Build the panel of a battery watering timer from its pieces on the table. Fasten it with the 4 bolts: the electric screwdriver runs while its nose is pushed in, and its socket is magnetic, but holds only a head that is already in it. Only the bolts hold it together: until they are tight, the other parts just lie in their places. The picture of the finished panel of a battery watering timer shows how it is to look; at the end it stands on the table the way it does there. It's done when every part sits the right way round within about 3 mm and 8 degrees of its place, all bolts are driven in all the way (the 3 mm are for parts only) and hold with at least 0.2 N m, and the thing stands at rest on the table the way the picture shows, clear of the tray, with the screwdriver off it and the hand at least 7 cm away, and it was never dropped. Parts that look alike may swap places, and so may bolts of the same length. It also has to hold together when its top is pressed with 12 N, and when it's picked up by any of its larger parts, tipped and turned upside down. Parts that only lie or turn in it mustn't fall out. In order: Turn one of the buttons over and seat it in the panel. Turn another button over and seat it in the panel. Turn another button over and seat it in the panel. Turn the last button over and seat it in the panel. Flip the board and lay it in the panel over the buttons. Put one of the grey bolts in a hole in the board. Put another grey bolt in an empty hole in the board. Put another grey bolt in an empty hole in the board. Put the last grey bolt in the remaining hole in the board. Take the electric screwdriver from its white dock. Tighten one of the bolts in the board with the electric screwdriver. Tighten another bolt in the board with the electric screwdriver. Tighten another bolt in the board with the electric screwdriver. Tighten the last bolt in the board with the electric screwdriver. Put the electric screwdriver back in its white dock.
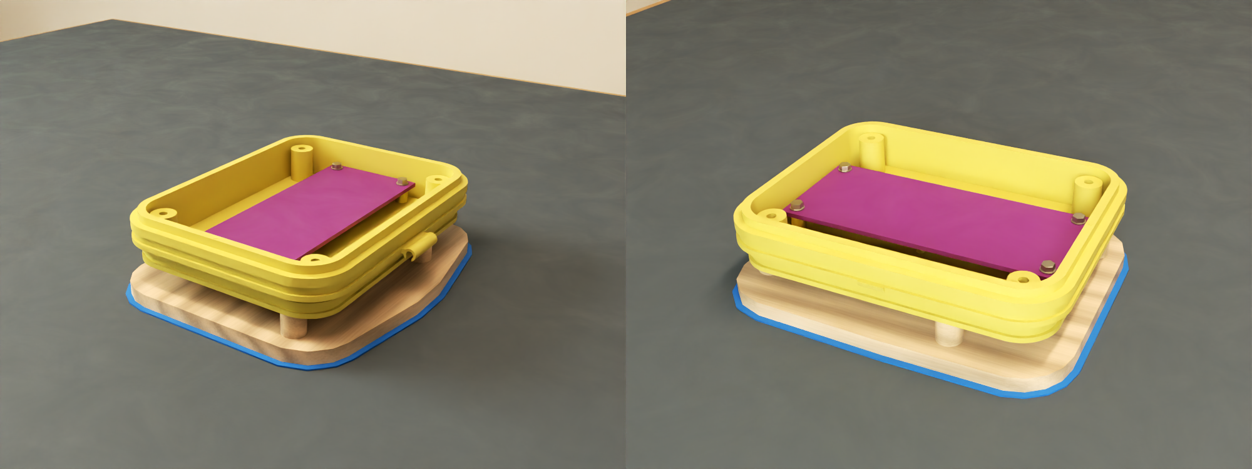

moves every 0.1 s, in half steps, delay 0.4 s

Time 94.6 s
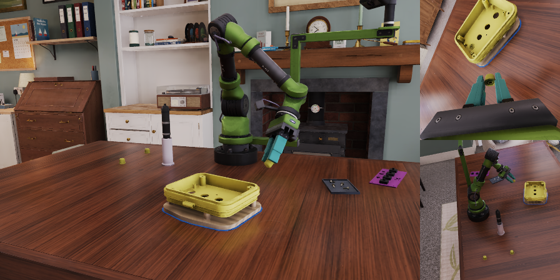C512 R537564472461580454473538588025e505468530

R462504474504520470500
R462504474506520471500e440532506
R462502474506520471500
R464502474508520471500
R464504474508520471500
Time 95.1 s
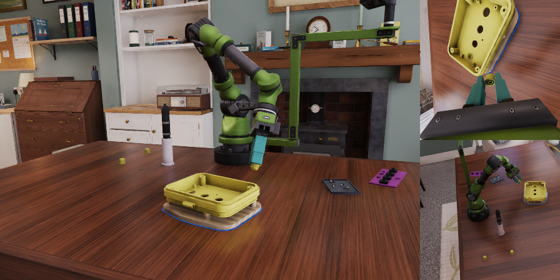C512 R526564465480590461502540592025e489472534

R462506474510522471500
R463508472510522471500
R463510472512520472500
R463516472511520474500
R462522474513520474500
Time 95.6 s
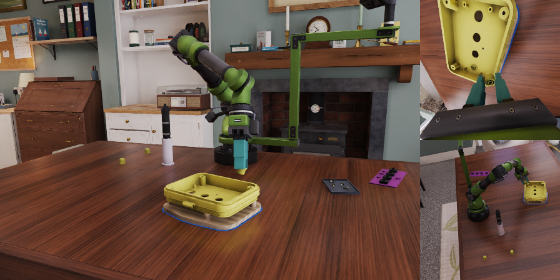C512 R516564457500595470530528591025e475483535

R468530477513518478500e473554482
R475536481509514484500
R486530489506510491500
R495522497
R500514500
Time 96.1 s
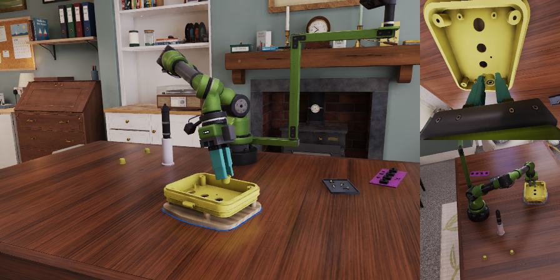C512 R506569450521596480553506585025e466496531

R500508502500500498500
hold
R500502500
hold
hold
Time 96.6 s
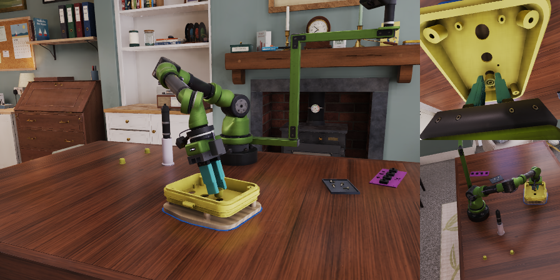C512 R503575448526595482558500582025e464501529

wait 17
R500504500
R500508498
R500510498
R498510500
R498508502
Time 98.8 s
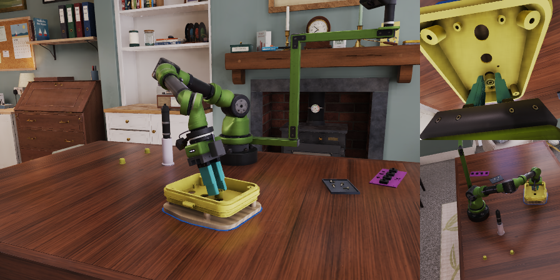C512 R503576448526595482558499582025e464501529

R500506502500502500515
R500502500500502500507
hold
hold
hold
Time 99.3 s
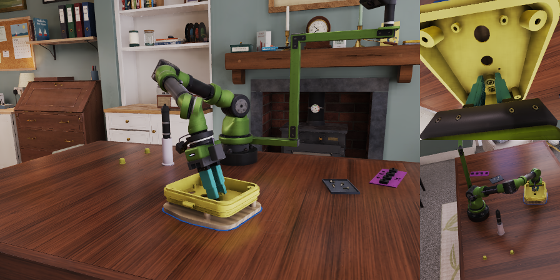C512 R503579448526595482558499581025e463502529

hold
hold
hold
hold
hold
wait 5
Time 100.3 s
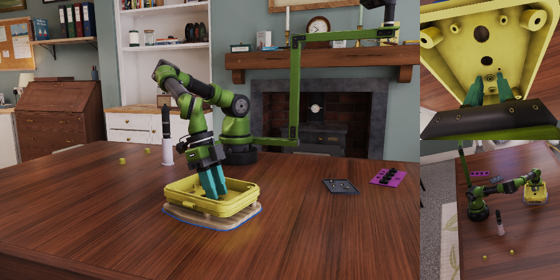C512 R503579448526595482558499581032e464502529

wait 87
R500490500
R498476502
R487462516505502503500
R474456536511504504504
R460460555517506508500e501464535
R449470571523508509500
R441482578526508511500
R439490581526510513500
R437494581526510513500e507470534
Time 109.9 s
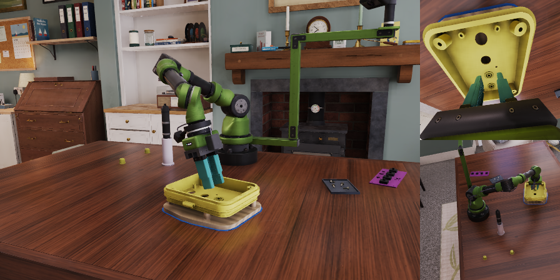C512 R499570453523596487560496580032e464495534

R437498581528510514500
R435498581528510514500
R434496583525510515500
R436498585525510515500e509478526
R436502585525510515500e517476518
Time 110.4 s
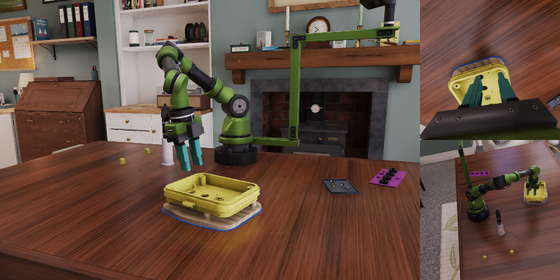C512 R482566475512599508568486572036e466485545

R436504583525510517500e534466505
R434502583525510517500e535468499
R432500582525508517500
R432502582525508519500
R432502582523508519500e513490498
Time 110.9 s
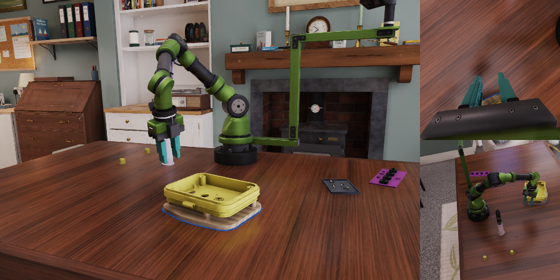C512 R465566498500595531577480560036e472477550

R433500580523508519500
R435500579522508521500
R437502579522508521500
R439504581522506521500
R439506581522506521500
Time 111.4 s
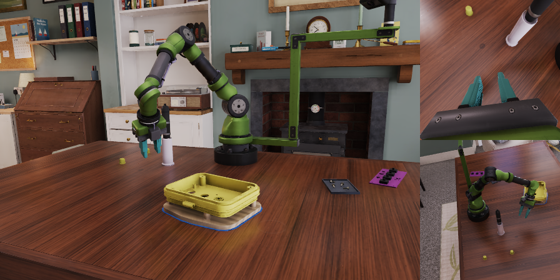C512 R446566521488585552585482549036e476474551

R437508581522506521500e477518501
R437514579522506521500
R442524574520506520500
R448532565517504518500
R459534551511502515500
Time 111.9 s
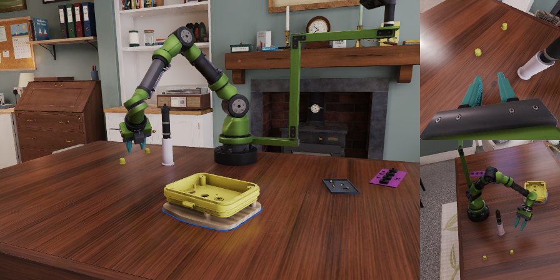C512 R428567544478568570591490539036e473476551

R470532539508500510500e471532502
R481526525505500505500
R491518514504500503500
R494510507
R497508504
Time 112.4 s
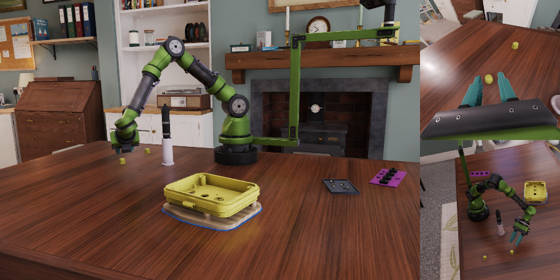C512 R414574562471552580594499534036e465485551

hold
hold
hold
hold
hold
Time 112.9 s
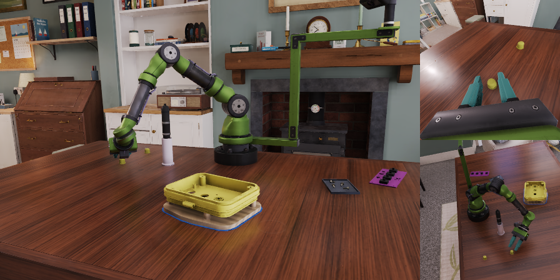C512 R412578565470550582594500534036e462488551

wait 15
R500502500
R499508504
R499514506e497506493
R498518510
R498518508e495508493
R499514506
R498510502
R498506502
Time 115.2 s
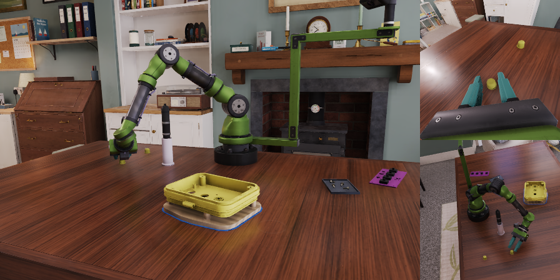C512 R412580566470550582594500534036e462489550

R500504502
hold
hold
R500500500500500502495
hold
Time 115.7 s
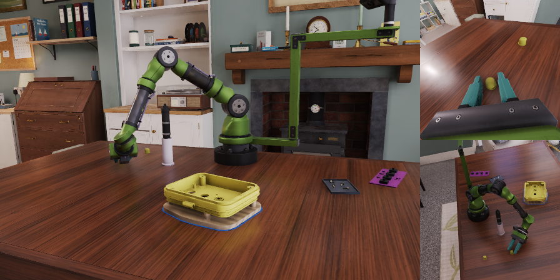C512 R411583567470550582594500534036e461490549

hold
hold
R500500500500500498495
hold
R500500500500500500495
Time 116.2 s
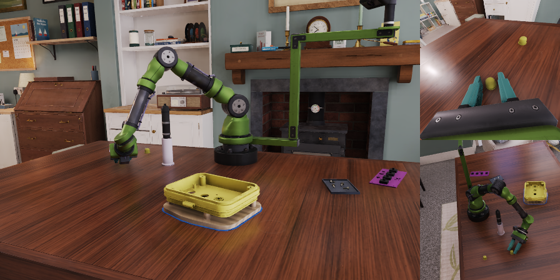C512 R411584567470550582594501534031e461490549

hold
R500500500500500500495
hold
hold
hold
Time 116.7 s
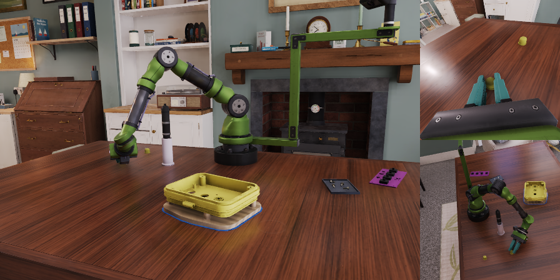C512 R411584567470550582594500534021e461490549

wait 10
R500498500
R500490500
R501480496496500499500
R506476481489500496500
R513476464479500494500e527464509
R518480453471500490500
R521488445467502489500e531462508
R526494444466502487500e535466501
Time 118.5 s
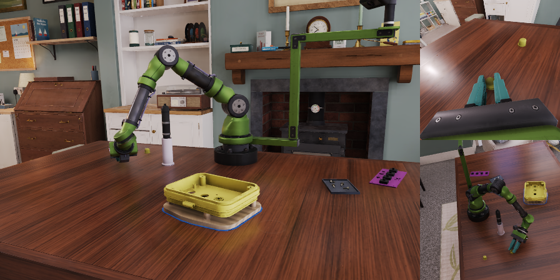C512 R412581566471552580594500534021e463487551

R526496442466500487500e533470500
R524496442466500489500
R524498442466500489500e520480514
R524498444466500487500
R522498443466500487500e516484509
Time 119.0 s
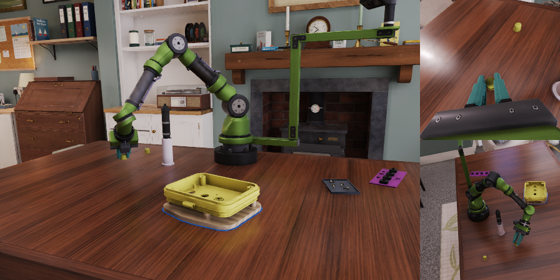C512 R418577552477575562594500534021e472477552

R524500444466502489500
R524500444466502489500e515488507
R524500444466500487500
R524500442466500487500e507494507
R524502442466500487500
